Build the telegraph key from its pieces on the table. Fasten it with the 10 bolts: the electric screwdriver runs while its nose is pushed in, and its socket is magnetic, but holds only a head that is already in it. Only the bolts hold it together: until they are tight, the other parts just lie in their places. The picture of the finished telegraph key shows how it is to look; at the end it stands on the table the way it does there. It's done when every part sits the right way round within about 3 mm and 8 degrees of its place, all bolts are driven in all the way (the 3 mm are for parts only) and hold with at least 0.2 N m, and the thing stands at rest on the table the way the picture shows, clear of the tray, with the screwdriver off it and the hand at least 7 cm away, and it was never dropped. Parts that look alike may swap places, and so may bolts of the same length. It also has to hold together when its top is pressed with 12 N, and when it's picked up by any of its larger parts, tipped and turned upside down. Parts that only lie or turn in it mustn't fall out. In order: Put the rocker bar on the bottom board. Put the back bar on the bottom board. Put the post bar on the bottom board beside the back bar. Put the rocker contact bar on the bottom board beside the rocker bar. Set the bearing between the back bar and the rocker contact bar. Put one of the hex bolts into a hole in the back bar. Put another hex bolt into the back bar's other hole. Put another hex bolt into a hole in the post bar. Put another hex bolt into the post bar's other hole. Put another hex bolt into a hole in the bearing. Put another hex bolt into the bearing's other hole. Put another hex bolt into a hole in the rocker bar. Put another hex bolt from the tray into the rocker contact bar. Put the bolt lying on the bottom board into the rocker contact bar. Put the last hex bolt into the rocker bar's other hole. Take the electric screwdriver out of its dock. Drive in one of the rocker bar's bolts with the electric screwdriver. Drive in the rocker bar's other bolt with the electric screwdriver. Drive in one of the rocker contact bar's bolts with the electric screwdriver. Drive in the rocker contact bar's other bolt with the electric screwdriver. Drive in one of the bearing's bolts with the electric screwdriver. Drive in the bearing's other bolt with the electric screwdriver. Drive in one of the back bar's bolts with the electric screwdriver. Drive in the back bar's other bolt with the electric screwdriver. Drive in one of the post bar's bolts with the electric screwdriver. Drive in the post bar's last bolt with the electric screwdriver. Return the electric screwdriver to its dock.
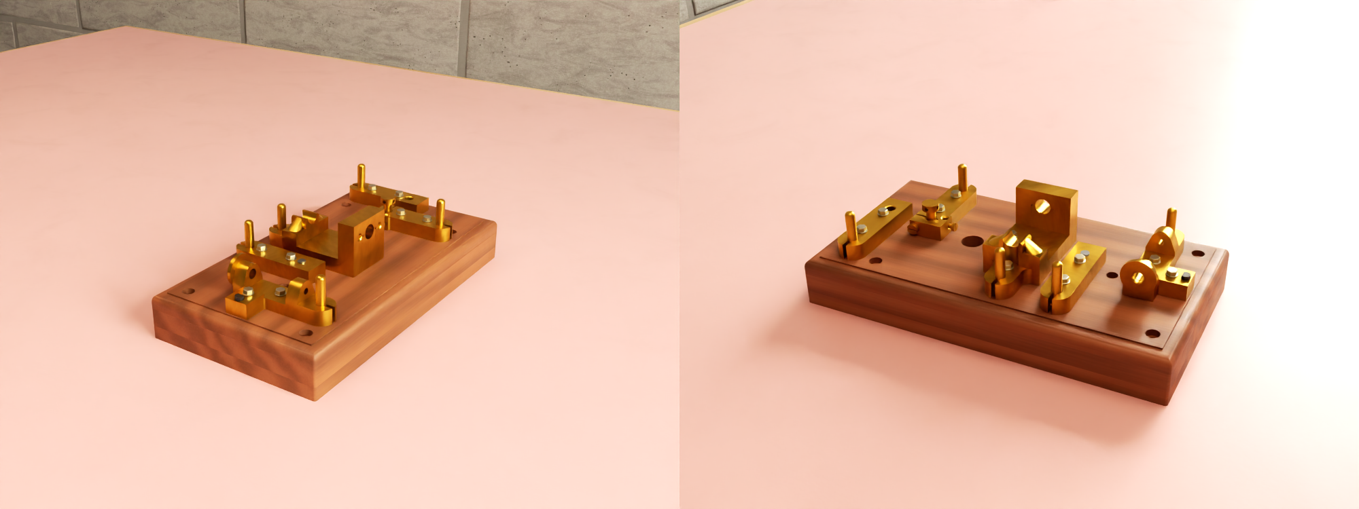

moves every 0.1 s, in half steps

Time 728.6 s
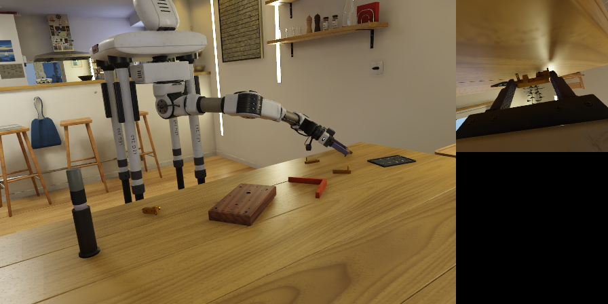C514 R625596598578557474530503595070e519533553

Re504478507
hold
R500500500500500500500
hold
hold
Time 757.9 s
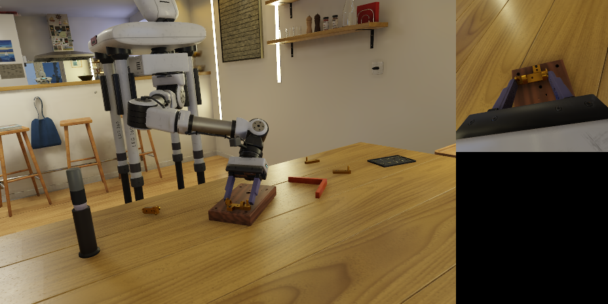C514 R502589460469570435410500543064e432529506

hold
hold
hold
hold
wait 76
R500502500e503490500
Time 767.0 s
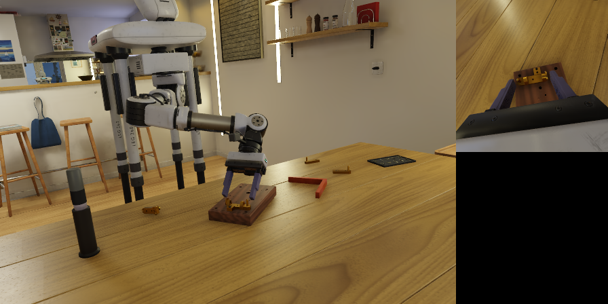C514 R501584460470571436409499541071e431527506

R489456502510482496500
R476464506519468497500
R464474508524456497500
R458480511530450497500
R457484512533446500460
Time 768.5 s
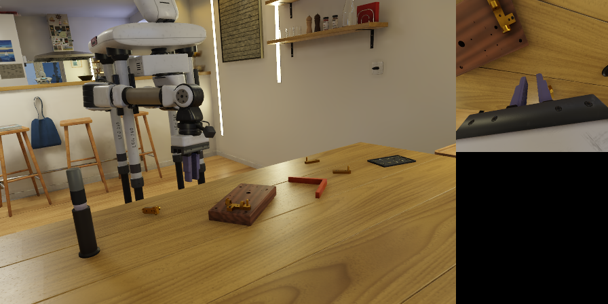C514 R469574470492600495449491415020e395513518

R458502514513446532500
R457498512509444533500
R454502512506444533500
R453500511501446534500
R454500512499446534500
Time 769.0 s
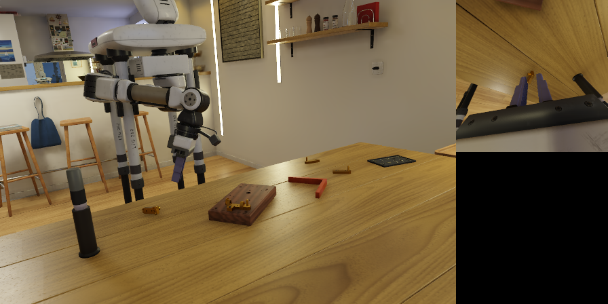C514 R457574473465593489501488401020e397506519

R454500512493446534500
R453502514489446532500
R453504514487446531500
R454508515485446530500
R455510517480446529500e466476531
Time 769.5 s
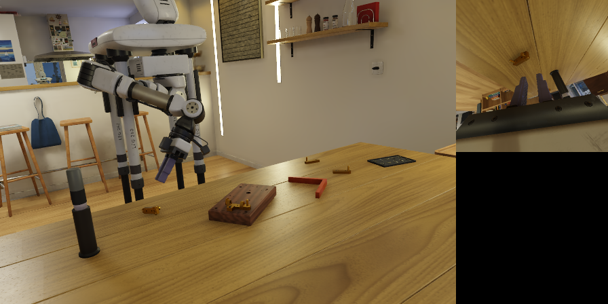C514 R444576477453577456554486417020e392497525

R454514518476446524500e446504536
R455520517475448520500e440512541
R458526514475452517500
R467534511480462513500
R481544506487478507500
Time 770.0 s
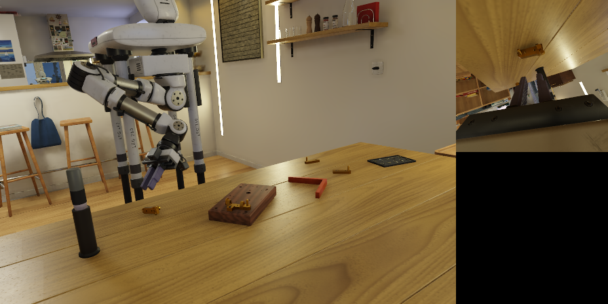C514 R434583481467557425585484450020e379497534

R491544502494490503500
R497534497
R500518497
R500508500
hold
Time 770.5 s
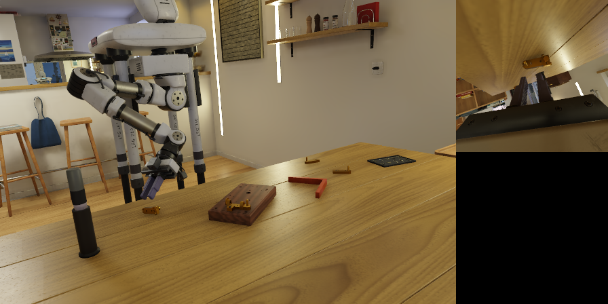C514 R433589481469556423587483453020e379502533

hold
hold
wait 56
R499512499501504499500
R499524499501508499500
R500528500
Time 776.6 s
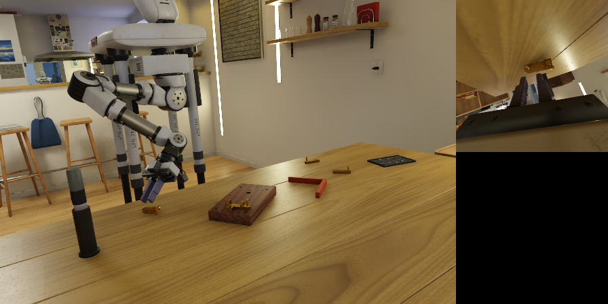C514 R433592481467557425585483450020e379505532

R501524501
R500518500
R500516500
R500510500
R500506500
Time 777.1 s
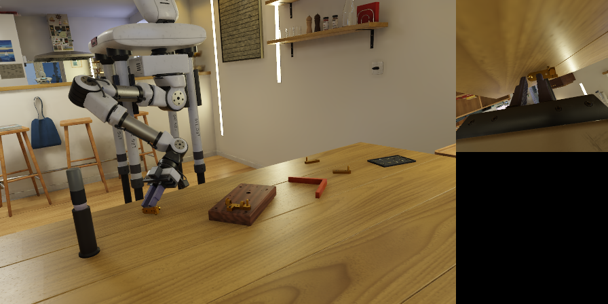C514 R433596481466557425585483449020e380509530

R500504500
R500504500500500500480
hold
hold
hold
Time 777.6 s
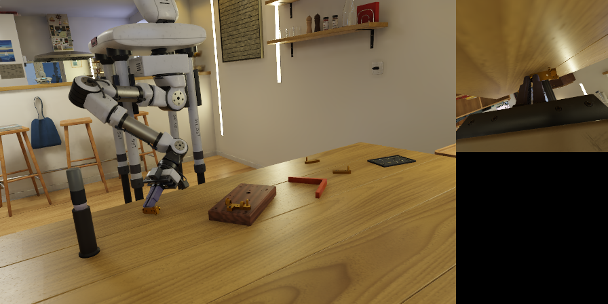C514 R433597481466557425585483449006e380509530

hold
hold
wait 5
Re532460484
hold
hold
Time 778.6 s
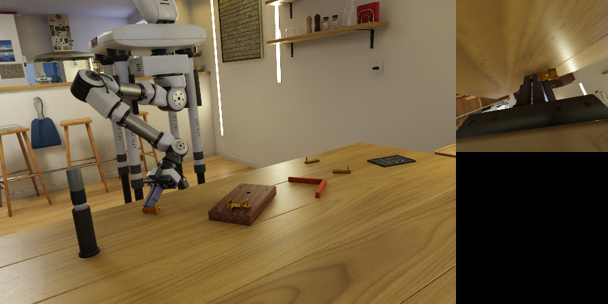C514 R433597481466556425585483450005e384504528

hold
hold
hold
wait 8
R500498500
R500488500
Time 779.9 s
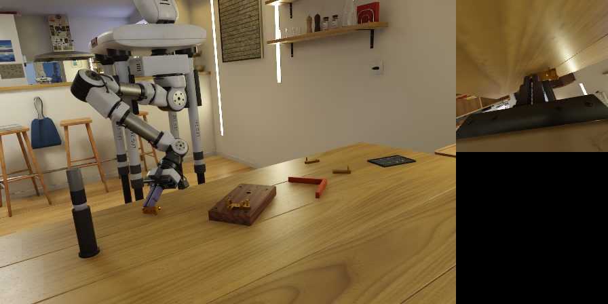C514 R433597481466557425585483449005e384504528

R500474500
R503460500
R509452498503506497500e487484515
R523448495509520495500e493506504
R537452496515536489500
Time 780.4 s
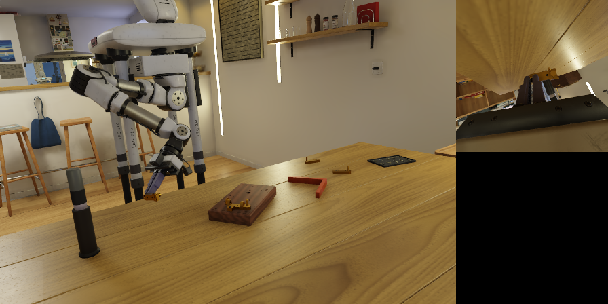C514 R436585480461561431578483440005e383500530

R552462501519546485500
R559470505522552483500e559506454
R562480508521554478500
R563486507518554475500e553512463
R559492505517554474500e547508471
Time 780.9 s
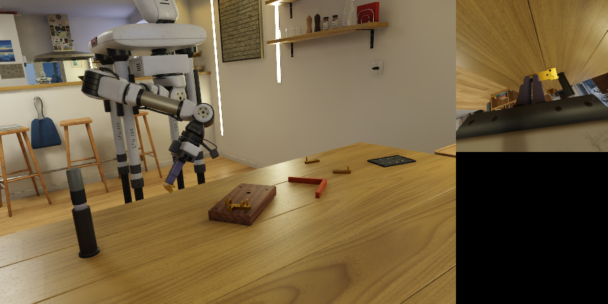C514 R452579481450580468537486408005e396504520

R558494504512554472500e543494479
R559496505508554471500
R561496507505554471500
R559498508503554470500
R561498507500554470500
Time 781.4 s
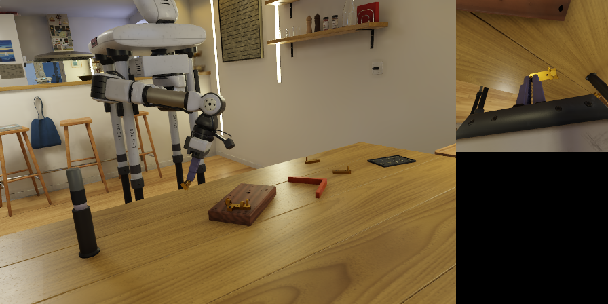C514 R469578483465594496483490402005e404507515

R559502505496554469500
R559504505493554471500
R558502507490554471500
R559498505486554472500
R558498504483554475500
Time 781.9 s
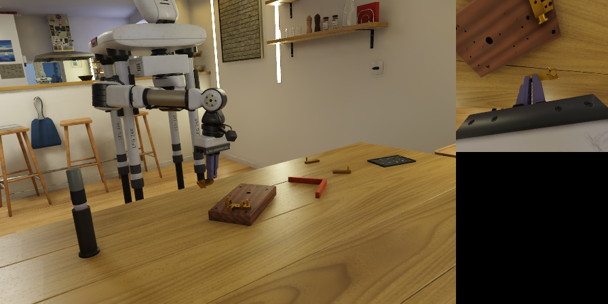C514 R483578485489599499439492421005e404513514

R559498502481554477500
R559498505480554478500
R559500505477556481500
R558500504477556483500
R558502504474554486500
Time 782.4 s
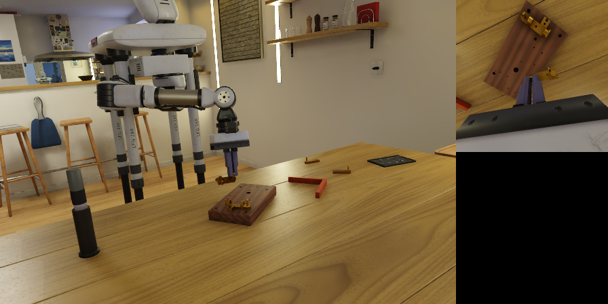C514 R501578486503598479405496468005e409513512

R559502505472554490500
R559504505471556492500
R556506505471556495500
R555508504470554497500
R554508502473552500500
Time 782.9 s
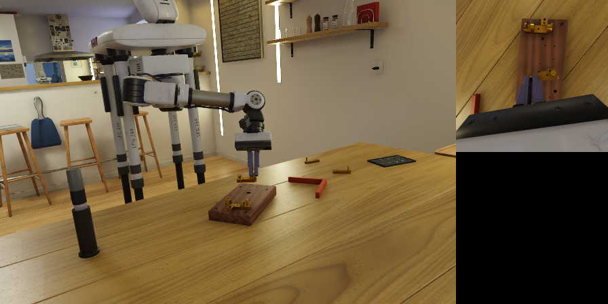C514 R516580487490588454402499520005e431511507

R547512503476546503500
R535522503481536503500
R522528504487524504500
R511524503494512503500
R503516503
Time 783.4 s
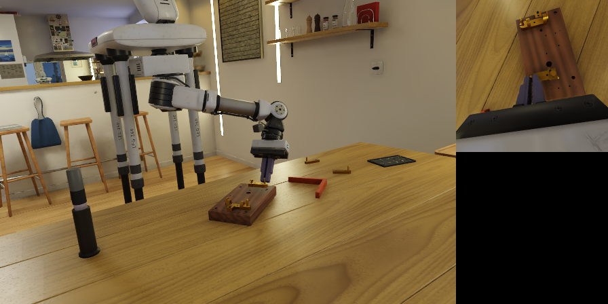C514 R523586488475581447410501543005e451515507

R500508500
hold
R500500500
hold
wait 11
R500502503503498497500
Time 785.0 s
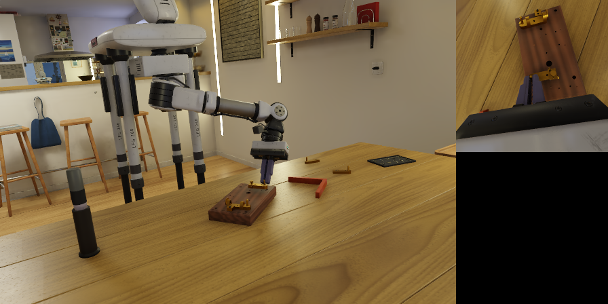C514 R523587488476582448410501543005e451516507

R500504503
R499504501
R500506500
hold
R500504500
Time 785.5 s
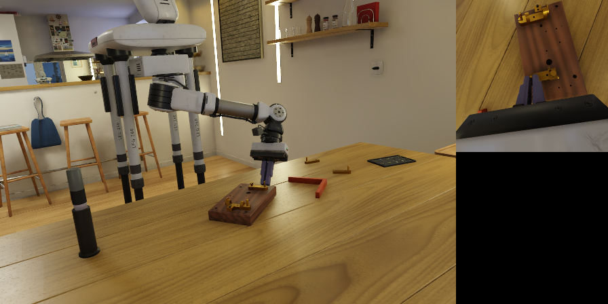C514 R523588488477583449409501542005e450517507

R500504500
R500504500
R500502500
R500502500
R500504500
hold
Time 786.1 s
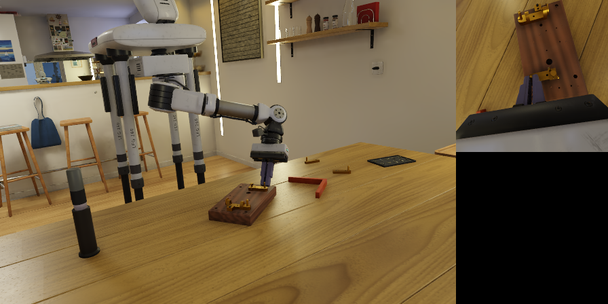C514 R523589488477582448409501542005e450517507

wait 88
R500504500501500499514
R500502500501500499506
hold
hold
hold
hold
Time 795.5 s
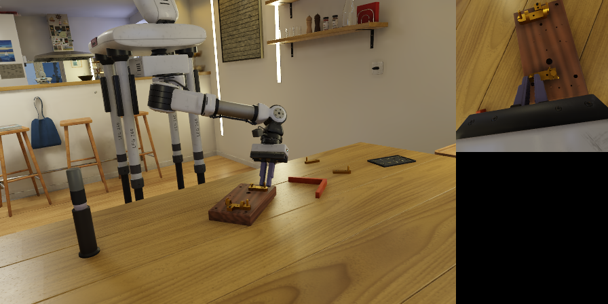C514 R523589488477583449409501542011e450517507

R500498500
R500488500
R500472500
R503458503
R508452512503496500500
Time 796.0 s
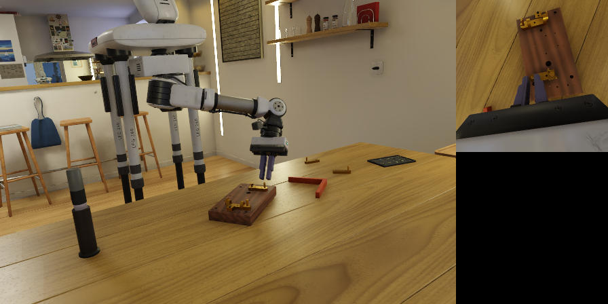C514 R524582489478583449409501542011e449514507

R521454535507490499500
R534458558510486496500
R546468577514484495500
R554476586514482495540
R558484590516480496540
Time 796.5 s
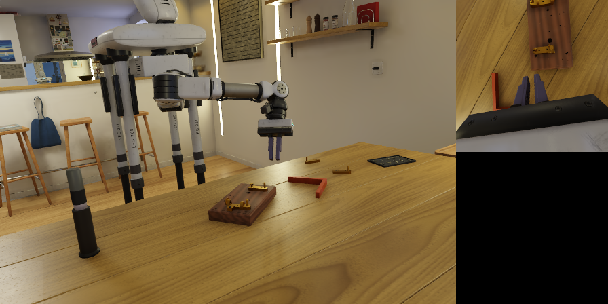C514 R533573505487588455405501530011e455510508

R558490590517478495540
R557496586519478497540
R556498584517480498540e551520511
R559498585517480498540
R559498587517480498528
